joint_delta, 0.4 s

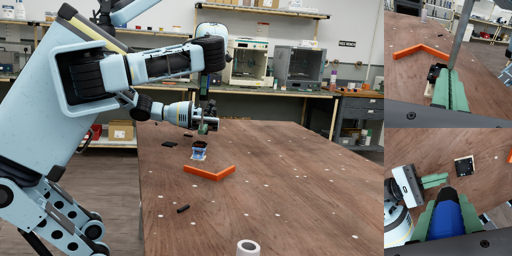R joints 134 5 -83 77 -79 100 -76, 512 30 252, 0 0 -100, -50 -87 0, 33. L joints 81 17 -44 59 -56 96 -88, 518 38 91, -50 -85 -13, -86 51 0, 2. Torso joints 350. Base. Camera 6 -1199 422, 35 91 -23, 94 -34 7

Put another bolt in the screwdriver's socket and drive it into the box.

R496503498505497497502469 L500500500501500500500499
